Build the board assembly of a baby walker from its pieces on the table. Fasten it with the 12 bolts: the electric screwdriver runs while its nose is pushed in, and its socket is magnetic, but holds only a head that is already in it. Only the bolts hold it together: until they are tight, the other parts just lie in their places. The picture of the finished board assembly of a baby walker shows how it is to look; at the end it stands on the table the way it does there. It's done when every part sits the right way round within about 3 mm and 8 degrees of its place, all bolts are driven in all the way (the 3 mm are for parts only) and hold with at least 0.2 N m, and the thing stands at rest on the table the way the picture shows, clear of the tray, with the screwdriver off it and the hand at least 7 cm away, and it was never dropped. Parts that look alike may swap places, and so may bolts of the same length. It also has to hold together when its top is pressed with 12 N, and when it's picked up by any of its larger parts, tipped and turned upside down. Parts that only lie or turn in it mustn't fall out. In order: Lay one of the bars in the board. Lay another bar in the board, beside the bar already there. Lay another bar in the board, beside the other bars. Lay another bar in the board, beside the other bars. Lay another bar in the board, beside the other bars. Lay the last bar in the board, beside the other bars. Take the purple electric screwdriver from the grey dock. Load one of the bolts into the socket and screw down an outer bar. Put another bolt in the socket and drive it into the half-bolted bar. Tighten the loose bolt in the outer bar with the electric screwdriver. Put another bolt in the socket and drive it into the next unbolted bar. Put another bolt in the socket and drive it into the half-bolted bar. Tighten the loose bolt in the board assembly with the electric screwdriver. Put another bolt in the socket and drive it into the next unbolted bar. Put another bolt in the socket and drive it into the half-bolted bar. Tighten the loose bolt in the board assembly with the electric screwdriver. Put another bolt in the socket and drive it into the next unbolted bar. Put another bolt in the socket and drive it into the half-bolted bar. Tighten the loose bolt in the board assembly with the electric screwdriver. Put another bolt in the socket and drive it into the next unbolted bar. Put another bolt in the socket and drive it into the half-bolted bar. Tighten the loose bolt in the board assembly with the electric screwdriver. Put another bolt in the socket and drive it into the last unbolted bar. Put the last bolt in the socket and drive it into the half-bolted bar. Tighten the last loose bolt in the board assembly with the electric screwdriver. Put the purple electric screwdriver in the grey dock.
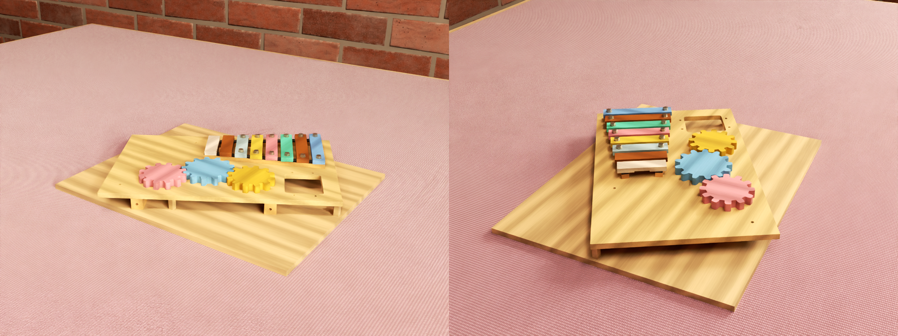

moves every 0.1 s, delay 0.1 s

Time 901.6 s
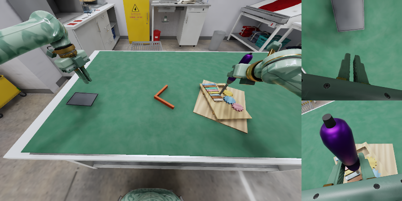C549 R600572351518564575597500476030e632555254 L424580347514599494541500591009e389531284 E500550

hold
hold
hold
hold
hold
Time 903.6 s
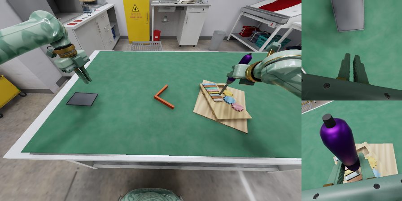C549 R600573351518564575597500476030e632555254 L424580347514599494541500591009e389531284 E500550

R499503499
hold
hold
hold
R500504499
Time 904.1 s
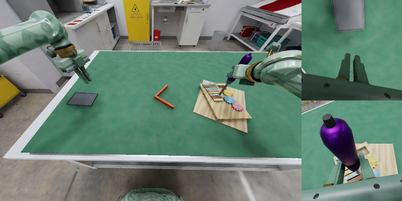C549 R600573351518564575597500476030e632555254 L424580347514599494541500591009e389531284 E500550

hold
hold
hold
R499503500
hold
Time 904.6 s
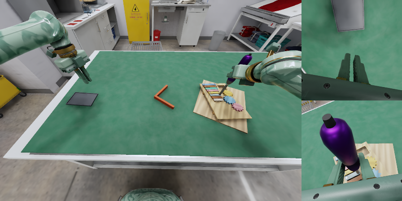C549 R600573351518563575597500476030e632555254 L424580347514599494541500591009e389531284 E500550

R500504500
hold
hold
hold
hold
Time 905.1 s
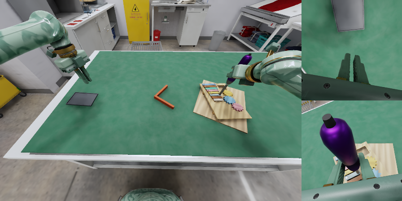C549 R600573351518564575597500476030e632555254 L424580347514599494541500591009e389531284 E500550

hold
hold
hold
hold
R500502500499499500500
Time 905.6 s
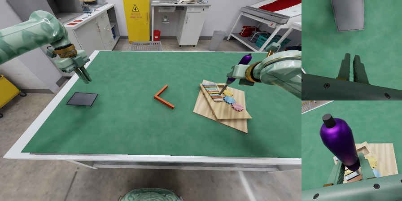C549 R600573351518564575597500476030e632555254 L424580347514599494541500591009e389531284 E500550

R500500501499497500500
R500494501499496500500
R500484500
R500480499
R499487498
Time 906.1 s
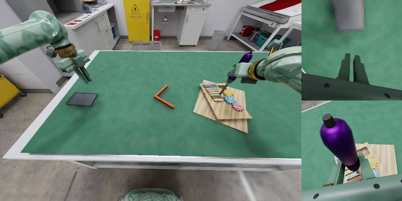C549 R599570351515565575598500480030e632554254 L424580347514599494541500591009e388531283 E500550

hold
hold
hold
hold
hold
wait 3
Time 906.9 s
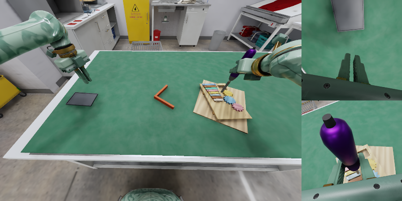C549 R599567351515565575598500480030e632553254 L424580347514599494541500591009e389531283 E500550

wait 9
R493499499500501500500
R485500499500502500500
R478500498500502500500
R475500498500502500500
R481503498
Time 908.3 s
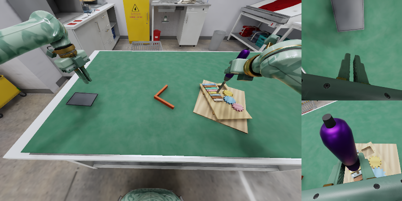C549 R591568351518565574597500477030e628556261 L424580347514599494541500591009e389531283 E500550

R490507498501501500500
R496506498
R499501499500500500500
hold
R500498499
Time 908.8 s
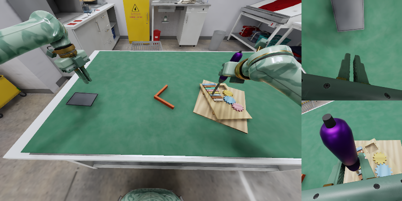C549 R588570351518565574597500476030e627558262 L424580347514599494541500591009e389531283 E500550

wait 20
R500500499
R500501498
hold
hold
R501499500
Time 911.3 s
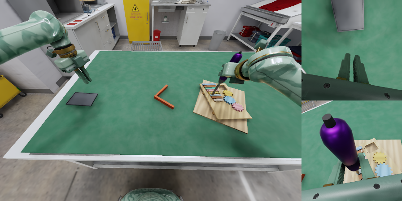C549 R588571350518565574597500476030e627558261 L424580347514599494541500591009e389531283 E500550

R501499501
R499499500
hold
R498499498
R499499498
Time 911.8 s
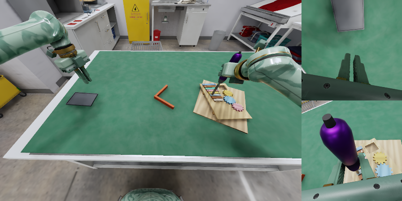C549 R588571351518565574597500476030e627558262 L424580347514599494541500591009e389531283 E500550

R501499498
R502499500
R501500502
hold
R499500499
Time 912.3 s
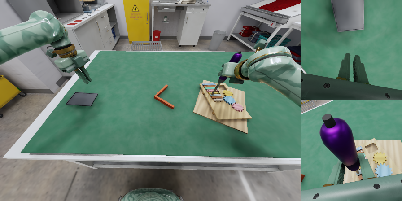C549 R588571351518565574597500476030e627558262 L424580347514599494541500591009e389531284 E500550

R499500498
R500501498
R500502498
R499504498
R499505499
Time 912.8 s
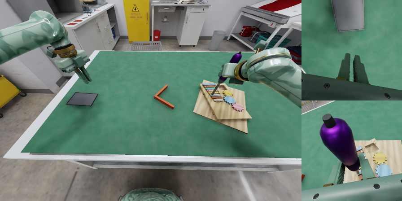C549 R588571351519564575597500476030e627558261 L424580347514599494541500591009e389531284 E500550

R499505500
R500504500
hold
R501503500
hold
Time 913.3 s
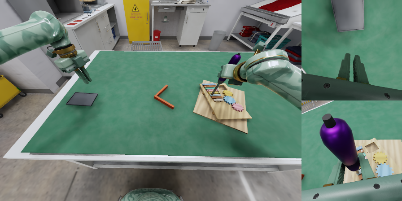C549 R588572351518564575597500476030e627559261 L424580347514599494541500591009e389531284 E500550

hold
hold
hold
hold
hold
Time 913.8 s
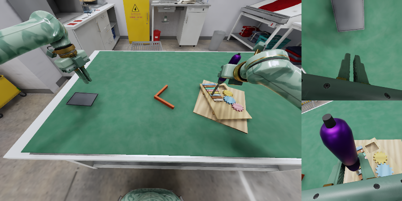C549 R588572351518564575597500476030e627559261 L424580347514599494541500591009e389531284 E500550

hold
hold
hold
R500503499
hold
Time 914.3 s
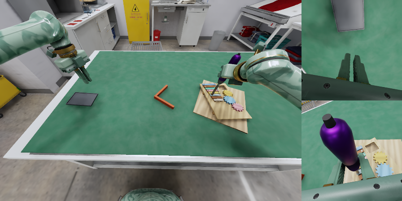C549 R588573351518564575597500476030e627559261 L424580347514599494541500591009e389531284 E500550

hold
hold
R500504499
hold
hold
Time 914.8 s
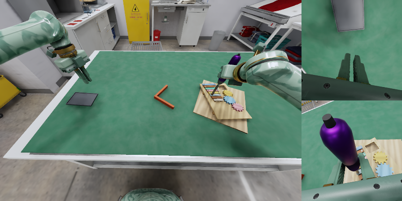C549 R588573351519564575597500476030e627559261 L424580347514599494541500591009e389531284 E500550

R500503500
hold
hold
hold
hold
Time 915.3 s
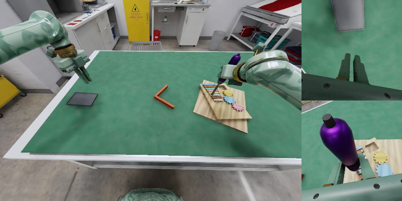C549 R588573351519564575597500476030e627559261 L424580347514599494541500591009e389531284 E500550

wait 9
R501502500499498500500
R501501501499496500500
R501492501
R500482500
R499482500
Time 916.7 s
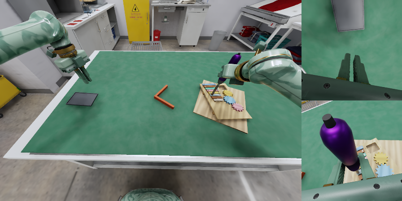C549 R588571351516565574598500479030e628557261 L424580347514599494541500591009e388531283 E500550

R499490499
hold
hold
hold
hold
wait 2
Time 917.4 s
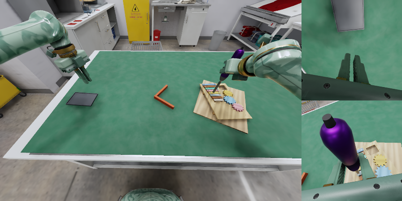C549 R588567351516565575598500479030e627556262 L424580347514599494541500591009e389531283 E500550

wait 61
R500497499
R499490499
R499485499
R499489500
R500495500
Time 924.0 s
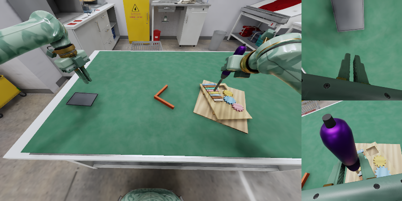C549 R588564351516565575598500479030e627555263 L424580347514599494541500591009e389531283 E500550

hold
hold
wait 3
B500495500
B500484501
B500471501
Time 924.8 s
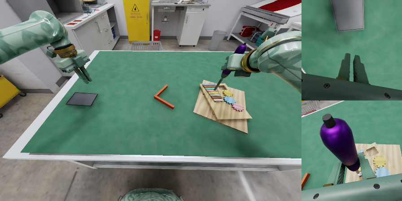C549 R588563351516565575598499479030e629555263 L424580347515599494541500591009e391531283 E500550

B501460501
B501451502
B501446503
B501443503
B501444502
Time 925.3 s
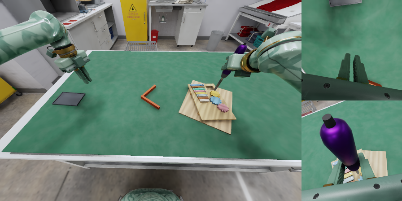C549 R588563351516565575598500479030e630555263 L424580347514599494541500591009e392531283 E500550

B501448502
B501455502
B500465501
B500478501
B500490500
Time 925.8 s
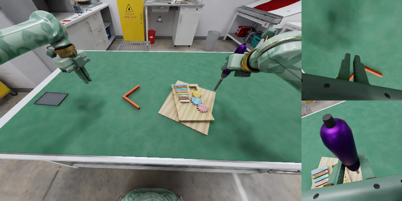C549 R588564351516565575598500479030e626555263 L424579347514599494541500591009e388531283 E500550

hold
hold
hold
hold
hold
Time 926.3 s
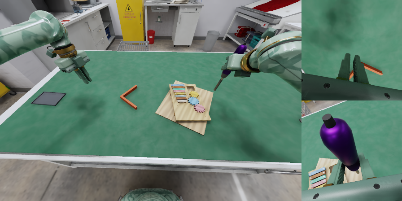C549 R588564351516565575598500479030e627555263 L424580347514599494541500591009e388531283 E500550

hold
hold
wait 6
R504497499500502500500
R516494498500506500500
R530490497500511500500
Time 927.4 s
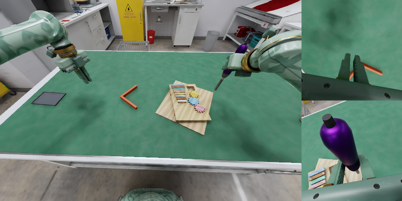C549 R591563351519565574597500475030e628554263 L424580347514599494541500591009e389531283 E500550

R543487496500517500500
R551484496501521499500
R553484495501522499500
R554484493500522500500
R554486493500522500500
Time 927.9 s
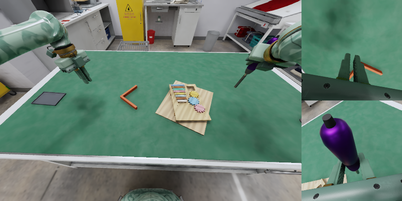C549 R618556349544565562581500442030e630549260 L424580347514599494541500591009e389531283 E500550

R554488494500522499500
R554490494500523499500
R554490494501523499500
R555490492501522499500
R554490491500522499500
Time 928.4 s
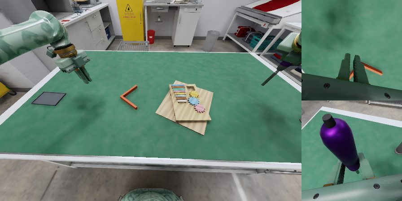C549 R645551346564565541554500416030e630547262 L424580347514599494541500591009e389531283 E500550

R552492490500523499500
R550494490501523499500
R550495492501522499500
R545496495500519499500
R536496496500516499500
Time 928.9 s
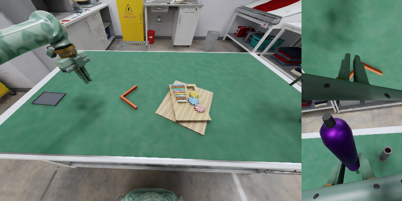C549 R674549342575565510514500401030e625544270 L424580347514599494541500591009e388531283 E500550

R524496496500511498500
R511497498
R503497499500501499500
hold
R499498500
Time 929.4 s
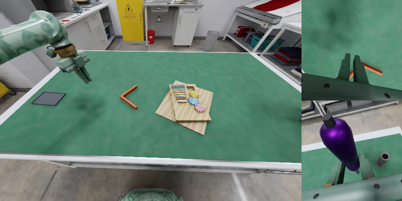C549 R683548341576564500500499400030e620538277 L424580347514599494541500591009e388531283 E500550

hold
hold
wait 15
R502499491
R506500480
R511501470
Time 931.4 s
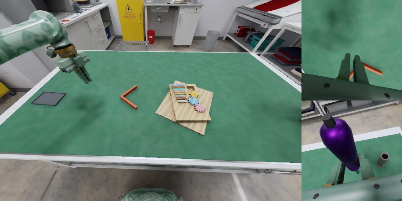C549 R683548340577564500500499400030e621539275 L424580347514599494541500591009e389531283 E500550

R515501463
R517501459
R517501458
R516502459
R516503461
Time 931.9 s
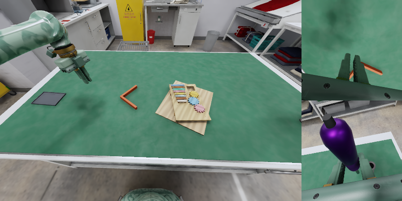C549 R691550321577564500501500400030e633543256 L424580347514599494541500591009e388531283 E500550

R513510469
R506520482
R502528493
R501530498
R501528499
